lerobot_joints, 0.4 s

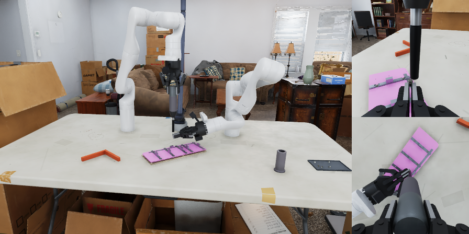R joints 56 22 15 75 -6 84 -57, 380 13 328, -1 0 -100, -26 -96 1, 37. L joints -14 70 -19 140 -113 67 -146, 378 35 95, 25 -94 -24, -97 -26 0, 2. Camera 1583 190 542, -95 -13 -28, -13 99 0
{"right_j1.pos": 56.1, "right_j2.pos": 22.4, "right_j3.pos": 14.6, "right_j4.pos": 75.1, "right_j5.pos": -5.6, "right_j6.pos": 83.7, "right_j7.pos": -57.1, "right_grip.pos": 43, "left_j1.pos": -14.4, "left_j2.pos": 70.5, "left_j3.pos": -18.9, "left_j4.pos": 140.1, "left_j5.pos": -113.2, "left_j6.pos": 66.8, "left_j7.pos": -145.5, "left_grip.pos": 2}

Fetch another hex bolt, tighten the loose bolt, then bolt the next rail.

{"right_j1.pos": 56.2, "right_j2.pos": 22.9, "right_j3.pos": 15.3, "right_j4.pos": 75.6, "right_j5.pos": -5.7, "right_j6.pos": 82.6, "right_j7.pos": -59.5, "right_grip.pos": 0, "left_j1.pos": -14.4, "left_j2.pos": 70.5, "left_j3.pos": -18.9, "left_j4.pos": 140.1, "left_j5.pos": -113.2, "left_j6.pos": 66.8, "left_j7.pos": -145.5, "left_grip.pos": 0}
